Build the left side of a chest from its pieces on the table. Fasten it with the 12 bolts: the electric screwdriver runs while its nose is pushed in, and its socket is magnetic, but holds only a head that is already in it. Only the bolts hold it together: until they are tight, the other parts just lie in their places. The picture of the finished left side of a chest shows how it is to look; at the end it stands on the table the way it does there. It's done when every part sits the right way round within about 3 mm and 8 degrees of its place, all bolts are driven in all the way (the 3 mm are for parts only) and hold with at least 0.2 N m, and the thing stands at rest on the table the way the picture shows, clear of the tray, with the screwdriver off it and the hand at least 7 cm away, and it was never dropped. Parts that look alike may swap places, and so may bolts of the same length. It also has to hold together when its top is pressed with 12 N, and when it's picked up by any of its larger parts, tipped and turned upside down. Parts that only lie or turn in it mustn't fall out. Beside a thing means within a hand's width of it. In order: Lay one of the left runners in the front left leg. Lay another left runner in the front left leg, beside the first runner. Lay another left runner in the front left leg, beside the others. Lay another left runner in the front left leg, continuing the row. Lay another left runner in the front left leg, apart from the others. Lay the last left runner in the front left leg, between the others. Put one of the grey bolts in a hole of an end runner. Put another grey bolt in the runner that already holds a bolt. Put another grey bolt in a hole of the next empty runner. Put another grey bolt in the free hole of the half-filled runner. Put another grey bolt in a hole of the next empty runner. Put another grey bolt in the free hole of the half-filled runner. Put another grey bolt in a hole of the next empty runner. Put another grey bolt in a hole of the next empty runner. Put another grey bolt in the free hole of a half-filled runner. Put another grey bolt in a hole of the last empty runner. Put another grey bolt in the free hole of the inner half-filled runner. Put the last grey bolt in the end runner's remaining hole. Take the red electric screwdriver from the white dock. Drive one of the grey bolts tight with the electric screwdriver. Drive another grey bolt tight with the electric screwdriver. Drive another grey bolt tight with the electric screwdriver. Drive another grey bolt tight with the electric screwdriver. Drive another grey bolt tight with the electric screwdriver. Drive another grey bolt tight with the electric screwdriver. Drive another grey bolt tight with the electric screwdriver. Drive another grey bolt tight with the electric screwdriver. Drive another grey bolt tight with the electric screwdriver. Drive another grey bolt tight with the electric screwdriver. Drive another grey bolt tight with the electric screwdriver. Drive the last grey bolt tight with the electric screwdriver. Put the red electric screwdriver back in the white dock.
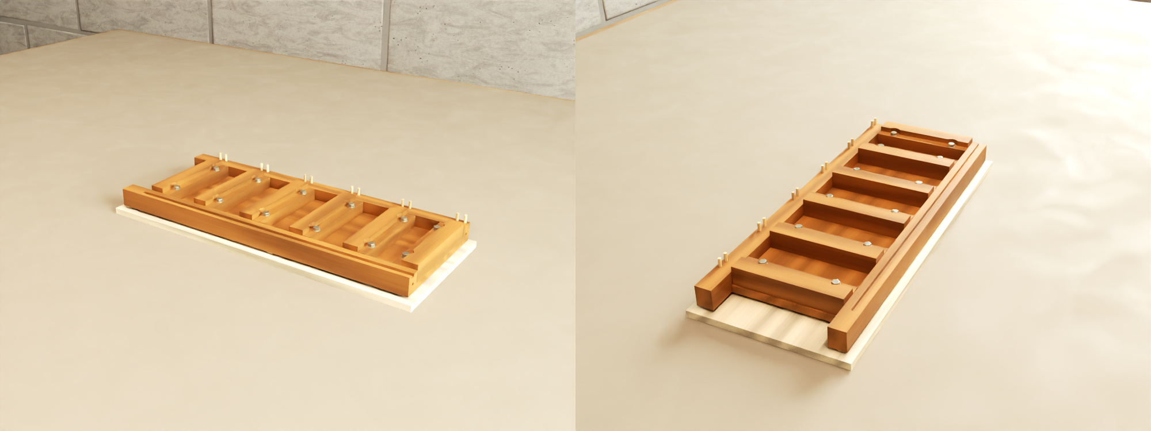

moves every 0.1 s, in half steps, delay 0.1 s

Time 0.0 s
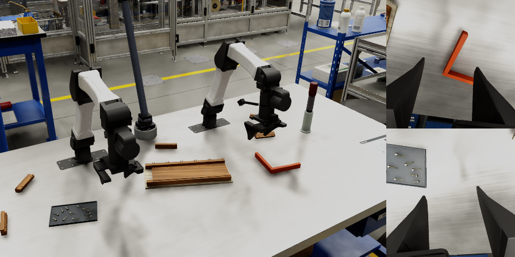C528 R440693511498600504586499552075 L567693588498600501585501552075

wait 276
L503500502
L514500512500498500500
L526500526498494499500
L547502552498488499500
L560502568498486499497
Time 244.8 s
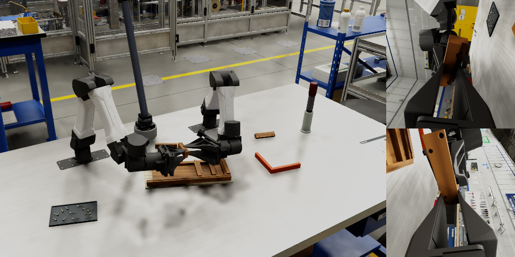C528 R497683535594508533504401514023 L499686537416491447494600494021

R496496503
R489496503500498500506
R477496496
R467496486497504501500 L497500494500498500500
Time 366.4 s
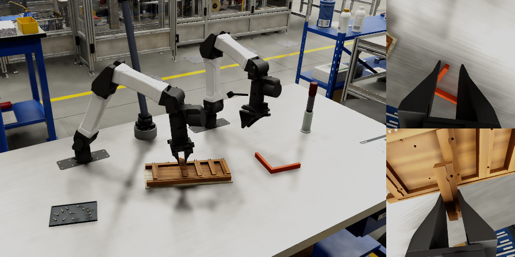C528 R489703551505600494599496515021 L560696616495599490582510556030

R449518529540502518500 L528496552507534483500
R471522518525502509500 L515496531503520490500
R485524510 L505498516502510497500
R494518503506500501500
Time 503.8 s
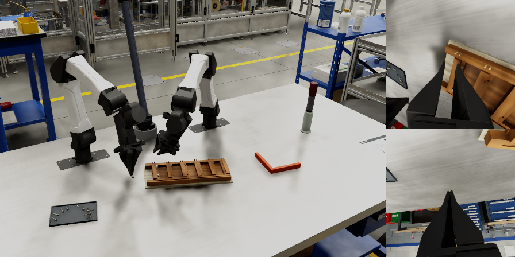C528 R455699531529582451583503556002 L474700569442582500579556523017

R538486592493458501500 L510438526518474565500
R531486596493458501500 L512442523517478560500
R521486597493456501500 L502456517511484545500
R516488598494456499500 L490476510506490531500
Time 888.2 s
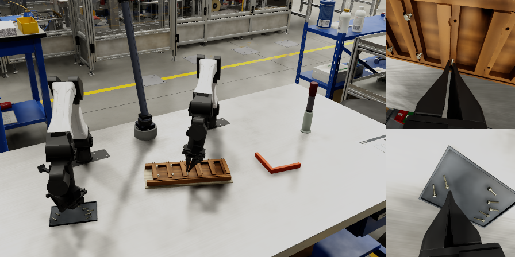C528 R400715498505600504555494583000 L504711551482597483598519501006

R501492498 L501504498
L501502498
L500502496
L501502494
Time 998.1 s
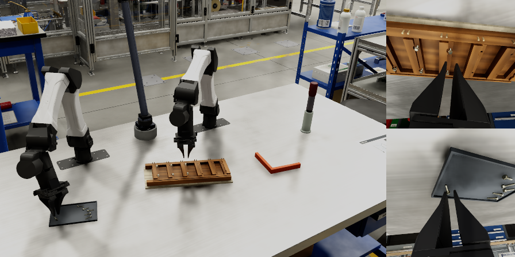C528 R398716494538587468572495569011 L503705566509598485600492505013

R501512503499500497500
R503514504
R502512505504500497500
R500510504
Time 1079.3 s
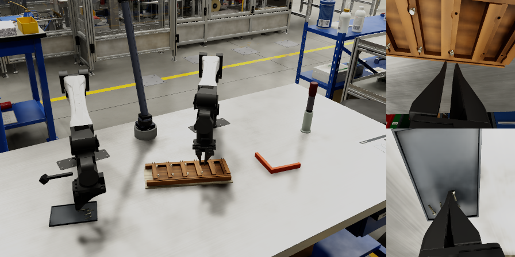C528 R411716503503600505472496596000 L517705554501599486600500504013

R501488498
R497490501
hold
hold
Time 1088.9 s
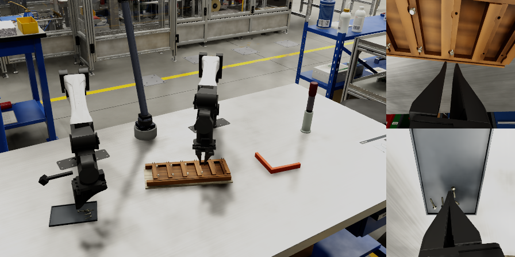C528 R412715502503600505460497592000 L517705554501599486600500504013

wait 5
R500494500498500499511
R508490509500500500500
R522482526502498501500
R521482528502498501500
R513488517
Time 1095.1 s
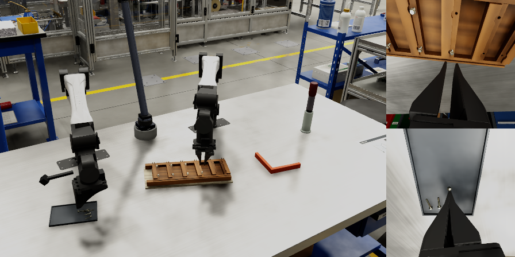C528 R412716503503600505459497591000 L517705553501599486600500504013

R498512499
R498512499
R497510498
R498508495
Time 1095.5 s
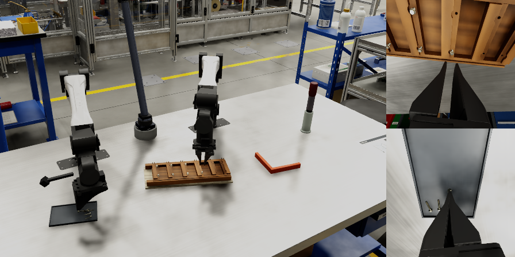C528 R412718503503600505459497591000 L517705553501599486600500504013

R499506493
R501504489500500500500
R501504489
R500504491
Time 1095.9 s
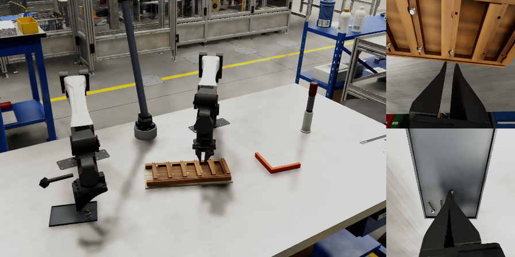C528 R412718502504600505459497591000 L517705553501599486600500504013

R501502494
R498500495502500501500
R500494496
R502486497500500500500
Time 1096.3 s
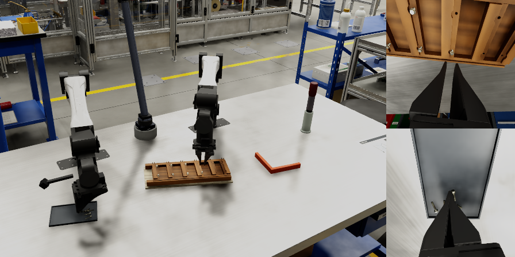C528 R413717501503600505459496591000 L517705553501599486600500504013

R500482496498500499500
R497484496
R499486497
hold
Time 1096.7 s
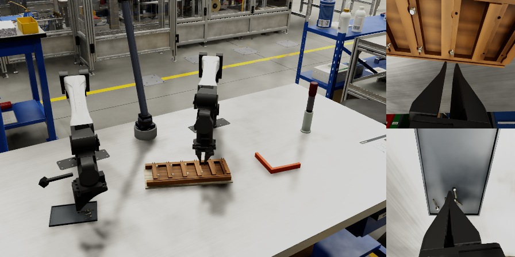C528 R413715500504600505459496591000 L517705553501599486600500504013

hold
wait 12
R507486508500498500514
R519478522499498502511
R520478525499498502500
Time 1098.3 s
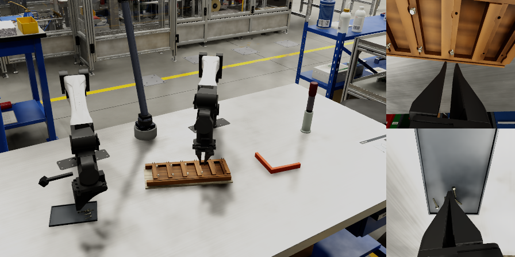C528 R414714501503600506459496591013 L517705554501599486600500504013

R513488519
R501496510
hold
hold
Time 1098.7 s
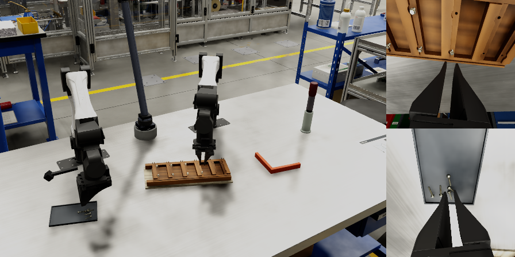C528 R416712504503600505458497591011 L517705553501599485600500504013

hold
hold
hold
R499498506
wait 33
R499498506502500501503
R496502503
R495506497500500500496
R491514495
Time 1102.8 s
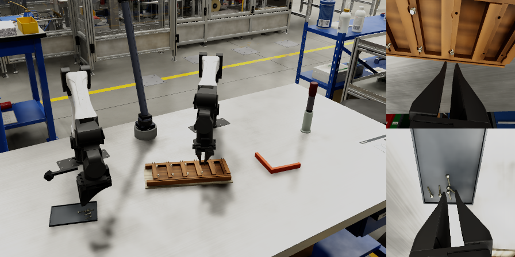C528 R416712503503600505458497591010 L517705553501599485600500504013

R483520493502500501497
R481522494
R485518494503500499497
R491512495
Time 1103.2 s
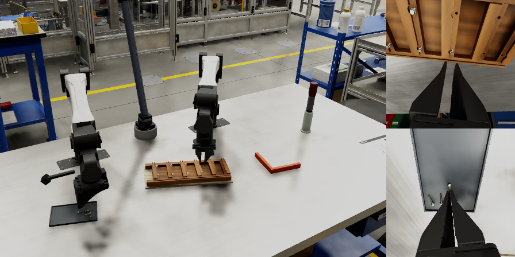C528 R413715502503600506458496591000 L517705553501599485600500504013

R495510497500500500500
R498510499
R500512500
R497514501
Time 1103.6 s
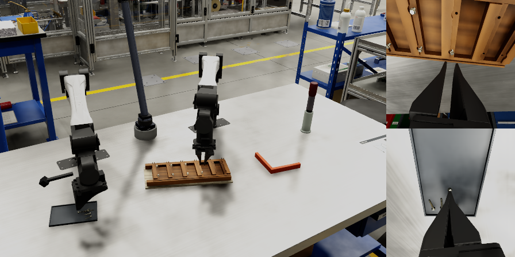C528 R412717502503600505458496591000 L517705553501599485600500504013

R497512501
R499510502
R499504502498500499500
R497502505
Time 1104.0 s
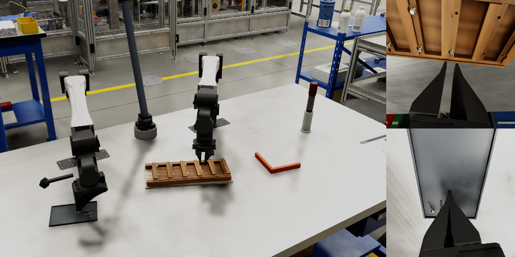C528 R412718502503600505458497591000 L517705553501599485600500504013

R498502508
R498502508
R497504510
R497502510
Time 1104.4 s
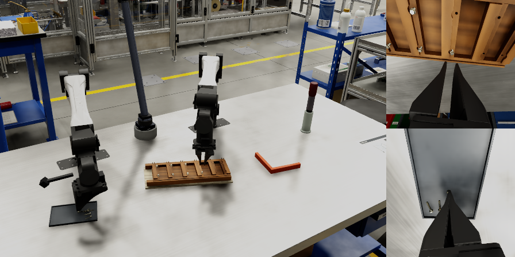C528 R412718503504600504458498591000 L517705553501599485600500504013

R498498512
R498492508
R501486503
R503484499
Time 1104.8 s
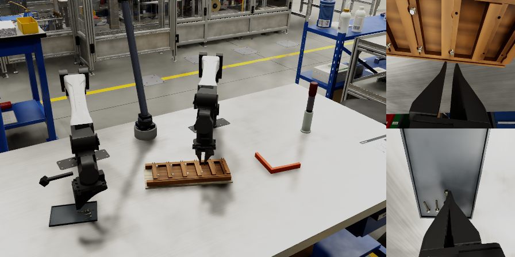C528 R412717504503600505458497591000 L517705553501599485600500504013

R502484497
R502486497
hold
hold
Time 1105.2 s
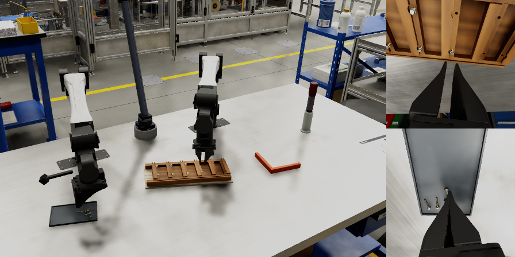C528 R412716504503600505458497591000 L517705553501599485600500504013

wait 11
R509490500500502500514
R524482502502504501511
R529480502502506501500
R520488502
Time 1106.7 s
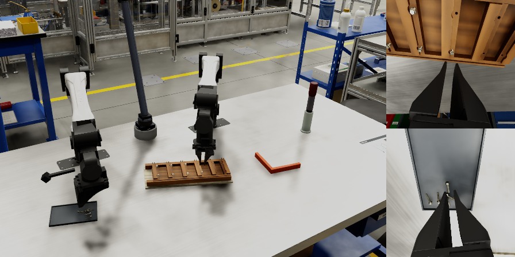C528 R415713504503600505460496592011 L517705553501599485600500504013

hold
hold
hold
hold
R501502503502500501500
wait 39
R499504502502500501503
R494508499
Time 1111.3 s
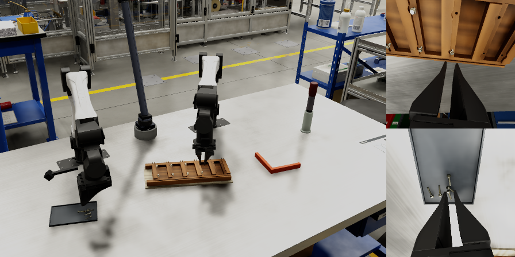C528 R416712504503600505461497592011 L517705553501599485600500504013

R490514497502500501496
R484518496
R481520496500500500497
R483518497
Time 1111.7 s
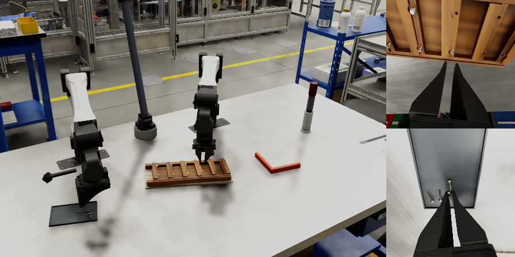C528 R414715503503600505461496592000 L517705553501599485600500504013

R488514498
R492510498
R496510500
R497510501
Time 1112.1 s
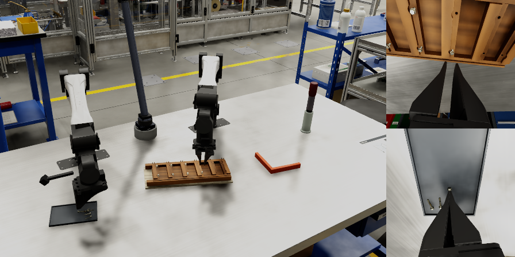C528 R412716503503600505461497592000 L517705553501599485600500504013

R497512501
R497512498
R497510496
R498506495500500500500
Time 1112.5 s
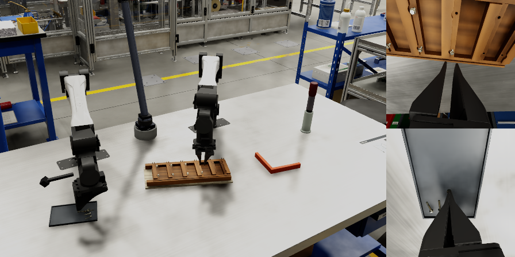C528 R412718503503600505461496592000 L517705553501599485600500504013

R500506491
R501506489
R501506489
R499504490
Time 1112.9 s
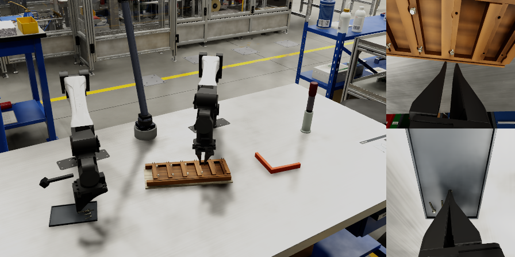C528 R413718501503600505461497592000 L517705553501599485600500504013

hold
R500500496
R500494496
R498486495500500500500
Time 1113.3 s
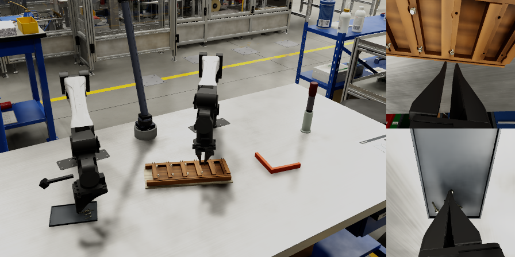C528 R413717500503600505461497592000 L517705553501599485600500504013

R498484495
R499486497
R498490499
hold
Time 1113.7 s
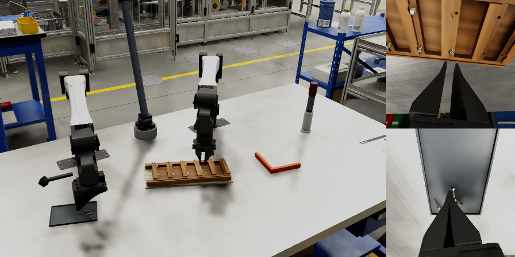C528 R412715500503600505461496592000 L517705553501599485600500504013

hold
hold
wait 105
R500494500498498499508
R516490509500496500500
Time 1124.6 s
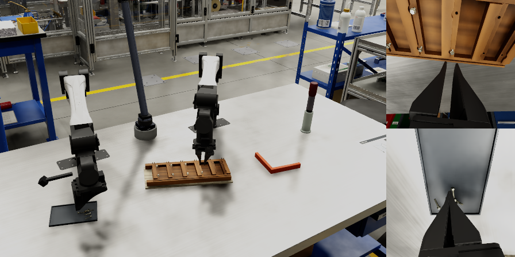C528 R413715500504600505460497592006 L517705553501599485600500504013

R534488521502494501505
R550486530502492501500
R554484530499490502500
R539486524
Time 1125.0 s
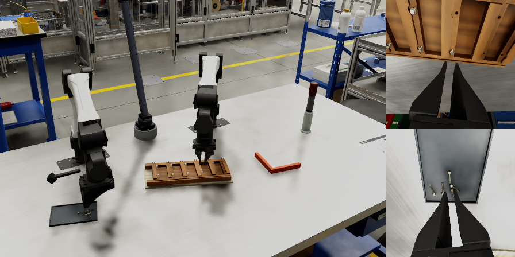C528 R421713504502600505456496590011 L517705553501599485600500504013

R519492515500496500500
hold
hold
hold
hold
R497498505
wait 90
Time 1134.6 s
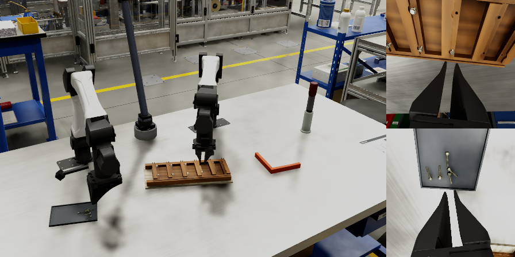C528 R424712505503600505454497589011 L517705553501599485600500504013

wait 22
R498502503502504501500
R497510501502512501503
R496520500502520501500
R492528498503528504496
R489530499503528504500
